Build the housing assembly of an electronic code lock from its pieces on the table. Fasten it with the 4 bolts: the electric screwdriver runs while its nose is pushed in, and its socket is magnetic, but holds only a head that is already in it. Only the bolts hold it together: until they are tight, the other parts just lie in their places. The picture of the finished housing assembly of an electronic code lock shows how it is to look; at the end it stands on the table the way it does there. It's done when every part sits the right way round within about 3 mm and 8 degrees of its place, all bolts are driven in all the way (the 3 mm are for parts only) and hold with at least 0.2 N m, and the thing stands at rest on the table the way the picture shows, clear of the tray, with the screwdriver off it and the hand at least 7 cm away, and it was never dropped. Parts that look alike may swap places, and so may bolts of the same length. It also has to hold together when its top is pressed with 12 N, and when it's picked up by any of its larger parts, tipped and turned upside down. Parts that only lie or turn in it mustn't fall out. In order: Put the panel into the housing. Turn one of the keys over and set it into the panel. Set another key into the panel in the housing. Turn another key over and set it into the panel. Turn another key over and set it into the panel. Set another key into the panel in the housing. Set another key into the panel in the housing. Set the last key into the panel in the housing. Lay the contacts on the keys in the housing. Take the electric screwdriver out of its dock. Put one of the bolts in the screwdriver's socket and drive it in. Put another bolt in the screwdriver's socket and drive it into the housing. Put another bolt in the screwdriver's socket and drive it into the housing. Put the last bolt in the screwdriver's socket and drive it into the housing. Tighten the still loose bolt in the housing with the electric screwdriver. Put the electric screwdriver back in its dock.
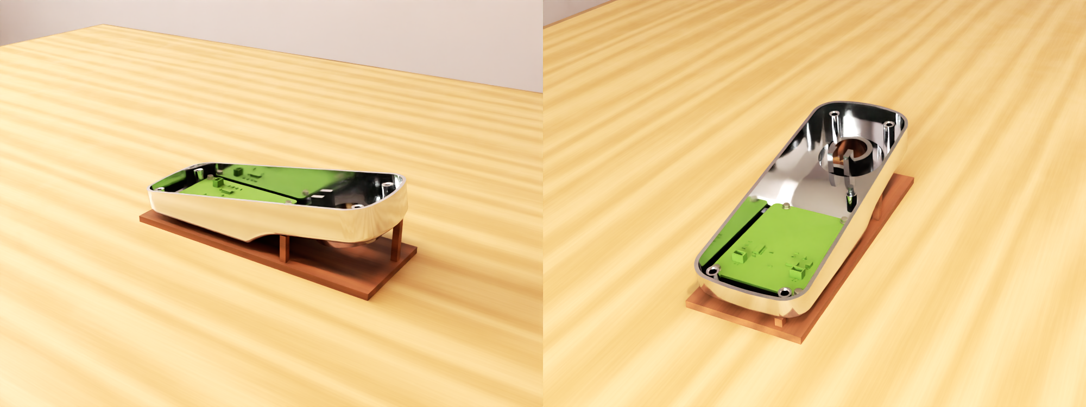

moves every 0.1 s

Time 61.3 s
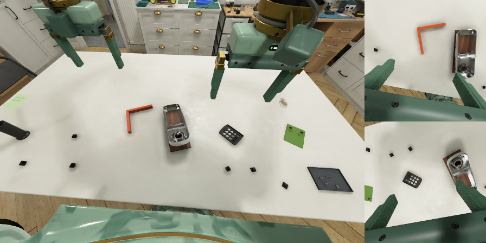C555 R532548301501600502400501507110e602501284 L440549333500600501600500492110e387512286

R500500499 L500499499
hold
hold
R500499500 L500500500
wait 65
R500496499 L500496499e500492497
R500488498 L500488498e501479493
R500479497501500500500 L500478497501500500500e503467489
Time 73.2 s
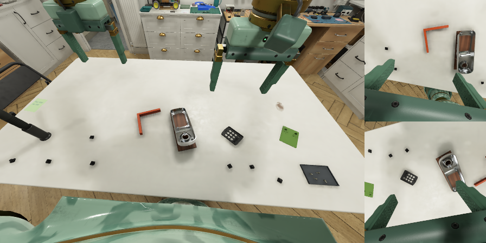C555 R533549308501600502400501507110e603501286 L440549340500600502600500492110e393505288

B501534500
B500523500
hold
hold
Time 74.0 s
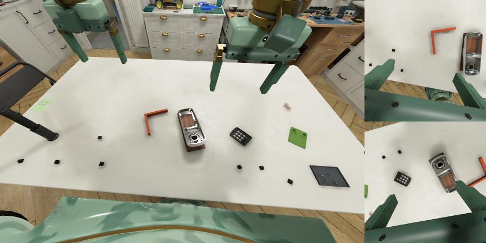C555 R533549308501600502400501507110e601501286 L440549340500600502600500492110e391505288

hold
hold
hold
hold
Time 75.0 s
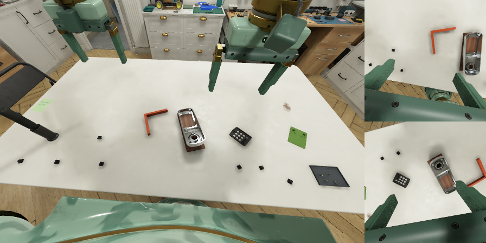C555 R531549308498600501400498507110e601501286 L440549340500600502600500492110e391505288

R489502493495499507500
R485501491494499509500e502505501
R482501489493499512500e503506501
R478498487492500514500e504507501
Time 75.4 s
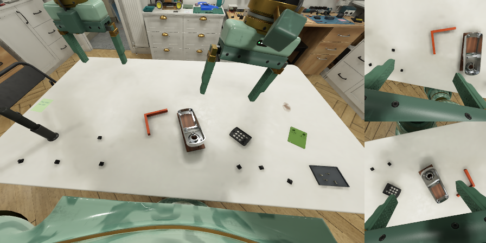C555 R525550304485598491401485506110e602504287 L440550340500600502600500492110e391506288

R475495484490501517500e504509502
R471494483488502519500e505513502
R469488484486503522500e506513501
R467483484484505524500e506515502
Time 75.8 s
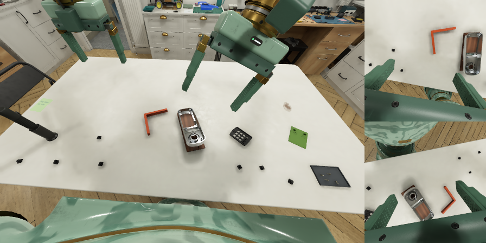C555 R513545297458587475409461515110e603507287 L440549340500600502600500492110e391505287

R466474485483507526500e507514501
R465469486480510527500e507516501
R467463492478512527500e507518501
R471456501475515528500e508519501 Le500501500
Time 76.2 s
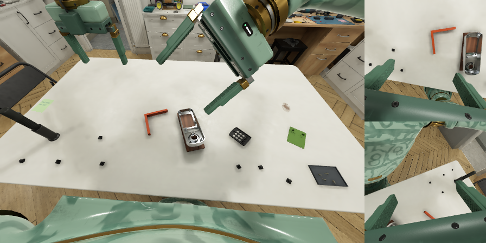C555 R499533293426556462432439542110e606515289 L440551341500600502600500492110e391507288

R475451509472518528500e509519499
R481450518469520527500e509522500
R488448529467522526500e508519498
R495454539464524525500e508522498
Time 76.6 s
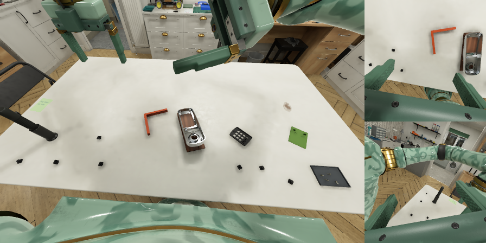C555 R492511302404510473472451582110e609521288 L440549340500600502600500492110e391506287

R503459550461525523500
R511473559457525520500e508523497
R519486566455525518500
R525502567454526515500
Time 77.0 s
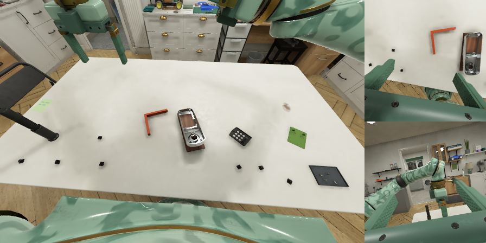C555 R497502328403479513512507599110e612529287 L440550340500600502600500492110e391505288

R529519565453526511500
R532536562454526507500e508516494
R536553557459527500500e507517494
R539568548467526490500e506516494
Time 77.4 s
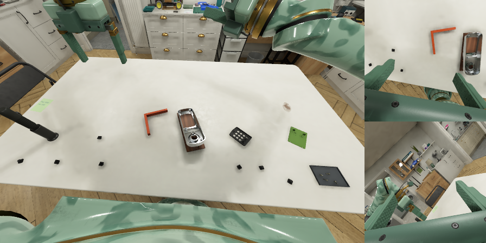C555 R510519353417497556543561566110e615535284 L440549340500600502600500492110e391505287

R542572536475523481500e506511494
R543576523479519473500e505508495
R543576511481513468500e504506495
R544572499481507467500e503504495
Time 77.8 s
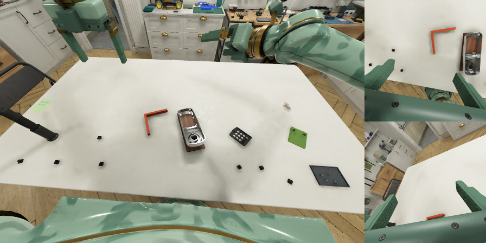C555 R527550362440543568578552536110e617540282 L440549340500600502600500492110e391505287

R544568488481502467500e504504496
R542562480480498469500e503504497
R540555474480494471500e502504497
R538546470481491473500
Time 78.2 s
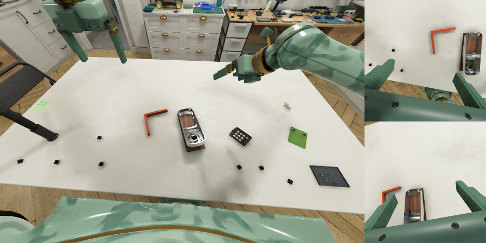C555 R544575354464579549593523530110e619542280 L440549340500600502600500492110e391505287

R535539467481489475500e502502497
R532532467482487478500
R530527468483486481500e502504498
R527521470484486484500
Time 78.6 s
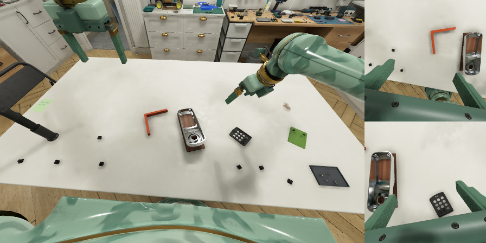C555 R557588341484596524590504544110e620542278 L440549340500600502600500492110e391505288

R524516472485486487500e501504498
R521511476487486489500
R518509479489487491500e500503499
R515507483491489493500
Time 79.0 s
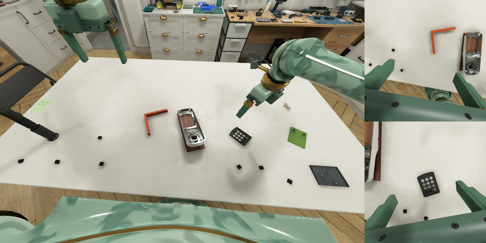C555 R565593332495600505580501560110e621544277 L440549340500600502600500492110e391505288

R512504487492492495500
R509502490494494496500
R505501493496496497500
R502501496e500503500
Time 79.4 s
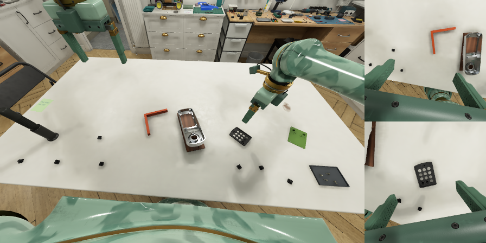C555 R568594328500600498575501566110e621543277 L440549340500600502600500492110e391505288

hold
hold
hold
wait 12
R500499499500499500460
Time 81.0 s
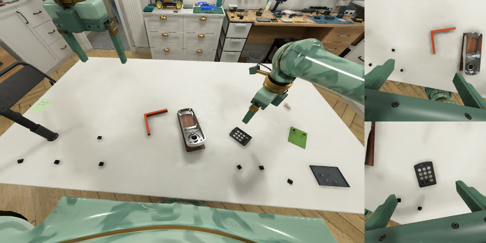C555 R568594328501600497575501566110e621544277 L440549340500600502600500492110e391505288

R500503499500499500460
R500508500500500500460
R500519500500500500460
R499531500500500500465
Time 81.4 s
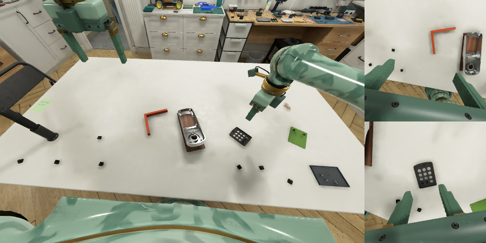C555 R568598328501600497575501566035e621546277 L440549340500600502600500492110e391505288

R499539499
R499542499
R500537498
R501528498
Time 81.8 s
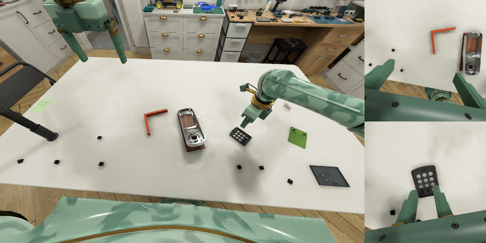C555 R568614328501600497575502566030e619555276 L440549340500600502600500492110e391505288

R501518499
R501512500
R500508500
R500505500
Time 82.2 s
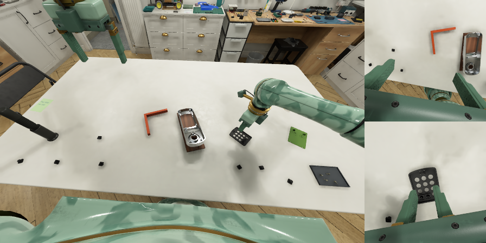C555 R569621328501600497575501566030e619558275 L440549340500600502600500492110e391505288

R500502499
hold
hold
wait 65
R500500500
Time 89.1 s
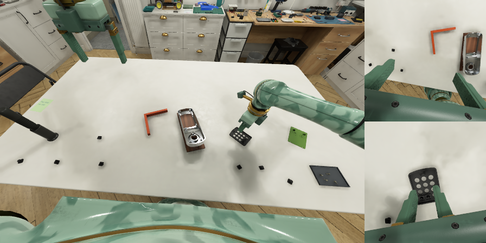C555 R569621327501600497575501566030e619558275 L440549340500600502600500492110e391505288

R500504499
R500510497499500499500
R502519496498500499500
R503525496498500498500
